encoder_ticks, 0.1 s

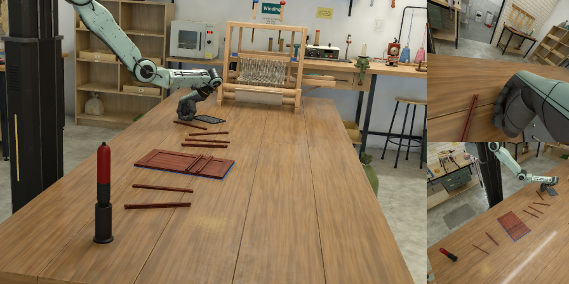R joints -44 36 54 34 -107 -94, 386 433 -3, -9 -18 -98, -83 55 -2, 0, tips 22 46 128, 25 66 130, 8 52 81, -13 50 73. Torso joints 611. Base. Camera 1140 -1741 566, -26 93 -28, 96 29 7
1550,2456,2664,2434,836,983,0,22,46,128,25,66,130,8,52,81,-13,50,73,611,0,0,2048

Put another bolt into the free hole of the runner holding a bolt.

1552,2452,2693,2438,815,996,0,23,48,127,25,65,129,8,52,81,-13,49,73,611,0,0,2048
